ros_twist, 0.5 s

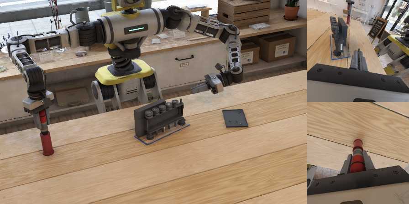R 342 -522 898, -1 0 -100, 41 -91 -1, 31. L 362 156 874, -25 -93 -26, -97 25 1, 2. Base. Camera 1830 -756 1752, -79 38 -47, 45 89 -4

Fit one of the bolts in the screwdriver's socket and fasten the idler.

right_twist: {linear: {x: -0.001, y: 0.000, z: 0.132}, angular: {x: 0.00, y: 0.00, z: 0.00}}
right_gripper: {position: 0.021}
left_twist: {linear: {x: 0.000, y: 0.000, z: 0.000}, angular: {x: 0.00, y: 0.00, z: 0.00}}
left_gripper: {position: 0.000}
cmd_vel: {linear: {x: 0.000, y: 0.000}, angular: {z: 0.000}}
